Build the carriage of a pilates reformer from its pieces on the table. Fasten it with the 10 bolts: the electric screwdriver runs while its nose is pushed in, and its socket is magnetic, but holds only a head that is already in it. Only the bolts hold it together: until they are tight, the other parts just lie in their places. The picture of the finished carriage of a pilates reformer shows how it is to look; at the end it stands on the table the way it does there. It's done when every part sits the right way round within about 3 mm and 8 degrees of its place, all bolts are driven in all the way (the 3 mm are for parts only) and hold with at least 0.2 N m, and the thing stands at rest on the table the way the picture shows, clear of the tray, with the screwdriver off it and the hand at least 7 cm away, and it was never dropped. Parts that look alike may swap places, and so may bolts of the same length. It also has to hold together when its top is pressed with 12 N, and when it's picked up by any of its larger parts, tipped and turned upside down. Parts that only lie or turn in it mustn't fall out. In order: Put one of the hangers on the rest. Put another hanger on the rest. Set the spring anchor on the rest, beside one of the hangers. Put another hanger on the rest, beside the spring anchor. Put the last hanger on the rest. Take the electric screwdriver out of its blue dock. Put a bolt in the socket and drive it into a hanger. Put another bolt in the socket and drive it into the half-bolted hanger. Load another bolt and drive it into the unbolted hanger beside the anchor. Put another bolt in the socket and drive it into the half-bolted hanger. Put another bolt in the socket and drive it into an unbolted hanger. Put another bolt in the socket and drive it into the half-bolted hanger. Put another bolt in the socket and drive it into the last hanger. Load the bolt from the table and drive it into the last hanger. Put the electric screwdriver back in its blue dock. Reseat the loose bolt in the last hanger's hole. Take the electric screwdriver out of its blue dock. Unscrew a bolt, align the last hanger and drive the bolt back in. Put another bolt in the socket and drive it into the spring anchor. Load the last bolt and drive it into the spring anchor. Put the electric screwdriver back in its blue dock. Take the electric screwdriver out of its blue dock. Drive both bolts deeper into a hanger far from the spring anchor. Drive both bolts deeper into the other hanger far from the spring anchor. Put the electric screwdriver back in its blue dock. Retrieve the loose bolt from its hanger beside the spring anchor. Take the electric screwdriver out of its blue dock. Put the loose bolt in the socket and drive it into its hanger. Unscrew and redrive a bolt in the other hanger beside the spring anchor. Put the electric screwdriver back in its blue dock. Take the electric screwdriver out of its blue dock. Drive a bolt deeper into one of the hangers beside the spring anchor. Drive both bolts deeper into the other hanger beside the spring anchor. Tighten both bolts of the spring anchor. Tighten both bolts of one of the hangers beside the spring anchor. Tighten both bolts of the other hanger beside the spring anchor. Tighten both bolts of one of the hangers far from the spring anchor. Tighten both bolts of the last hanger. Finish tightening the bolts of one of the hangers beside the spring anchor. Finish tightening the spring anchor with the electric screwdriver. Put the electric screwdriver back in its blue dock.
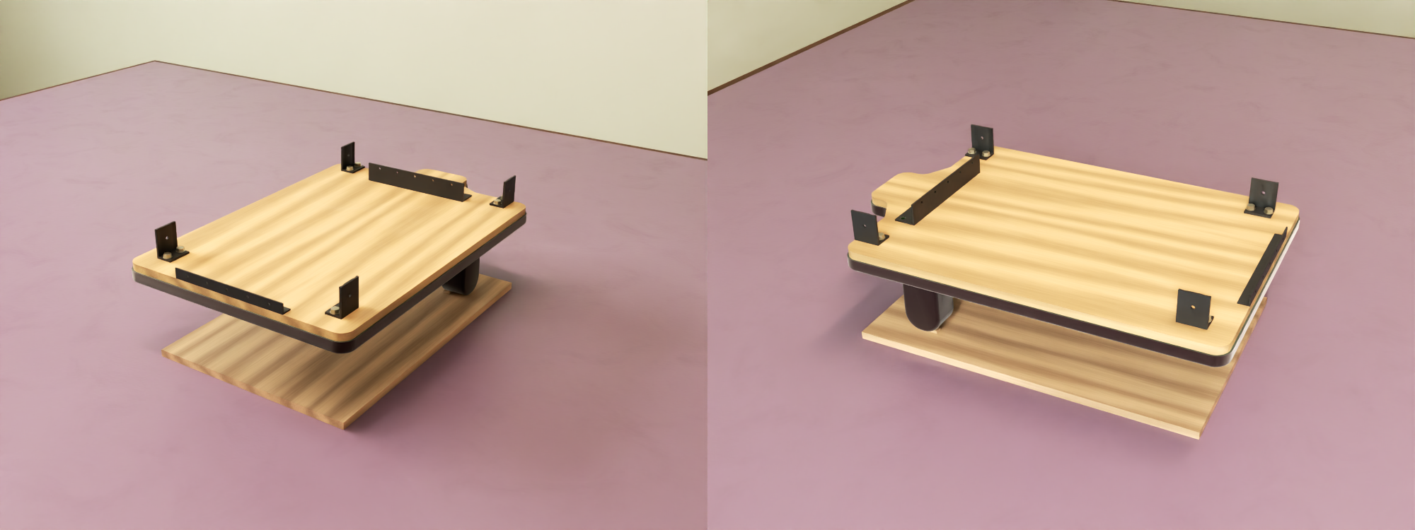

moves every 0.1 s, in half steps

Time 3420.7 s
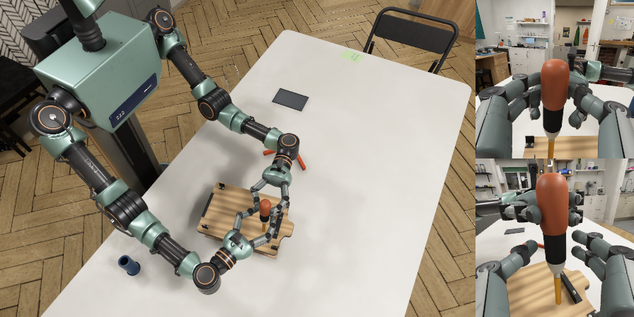C556 R509719345566502575575499434044t500469646i512530647m488530647e407711350 L511708347464497407407500536027t500522644i512478646m488478646e469708451

hold
hold
hold
hold
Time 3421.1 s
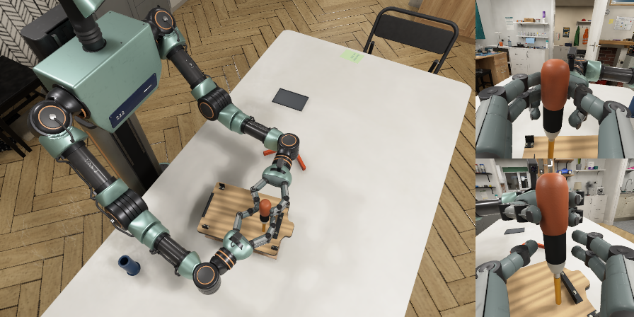C556 R509719345566502575575499434044t500469646i512530647m488530647e407711350 L511708347464497407407500536027t500522644i512478646m488478646e469708451

hold
hold
hold
hold
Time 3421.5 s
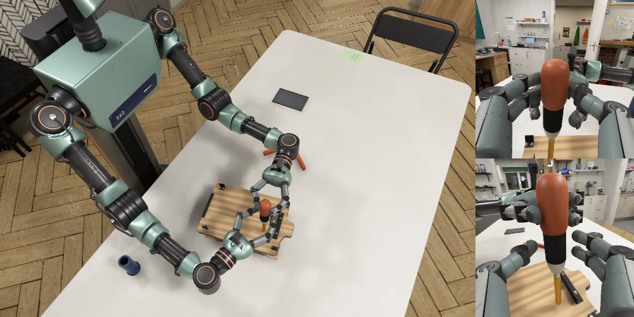C556 R509719345566502575575499434044t500469646i512530647m488530647e407711350 L511708347464497407407500536027t500522644i512478646m488478646e469708451

hold
hold
hold
hold
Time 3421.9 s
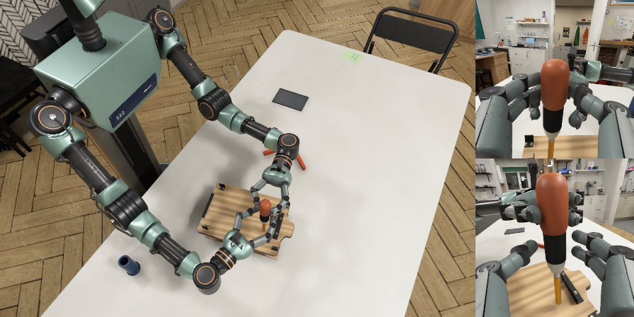C556 R509719345566502575575499434044t500469646i512530647m488530647e407711350 L511708347464497407407500536027t500522644i512478646m488478646e469708451

hold
hold
hold
hold
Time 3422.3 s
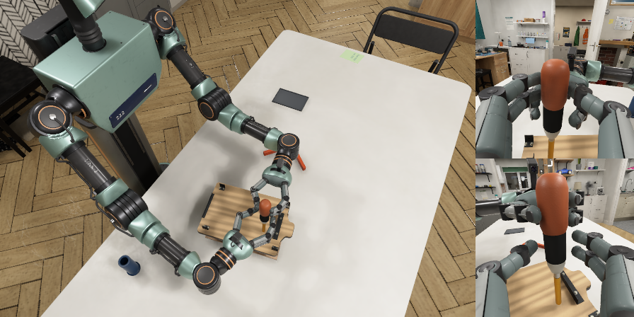C556 R509719345566502575575499434044t500469646i512530647m488530647e407711350 L511708347464497407407500536027t500522644i512478646m488478646e469708451

hold
hold
hold
hold
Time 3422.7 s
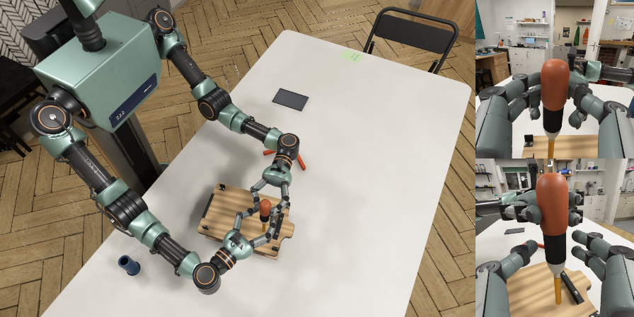C556 R509719345566502575575499434044t500469646i512530647m488530647e407711350 L511708347464497407407500536027t500522644i512478646m488478646e469708451

hold
hold
hold
hold
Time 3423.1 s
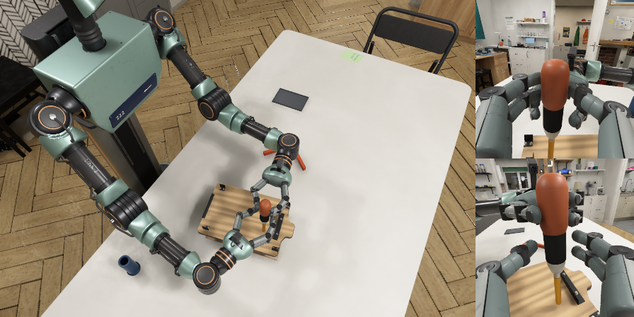C556 R509719345566502575575499434044t500469646i512530647m488530647e407711350 L511708347464497407407500536027t500522644i512478646m488478646e469708451

hold
hold
hold
hold
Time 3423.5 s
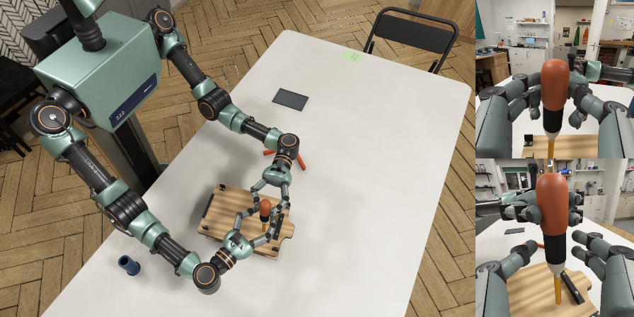C556 R509719345566502575575499434044t500469646i512530647m488530647e407711350 L511708347464497407407500536027t500522644i512478646m488478646e469708451

hold
hold
hold
hold
